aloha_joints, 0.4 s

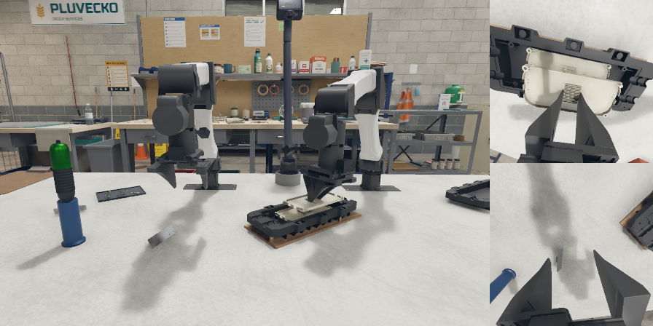R joints 1 28 71 84 91 4, 400 -294 118, -4 -1 -100, 6 100 -1, 75. L joints 37 34 71 74 91 72, 359 20 73, 1 0 -100, -57 82 0, 27. Camera 1019 -143 312, -97 -3 -22, -3 100 0
[0.654, 0.590, 1.244, 1.299, 1.580, 1.265, 0.35, 0.013, 0.485, 1.240, 1.459, 1.580, 0.075, 1.00]

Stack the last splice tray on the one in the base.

[0.699, 0.631, 1.232, 1.284, 1.576, 1.309, 0.33, 0.013, 0.485, 1.240, 1.459, 1.580, 0.075, 1.00]
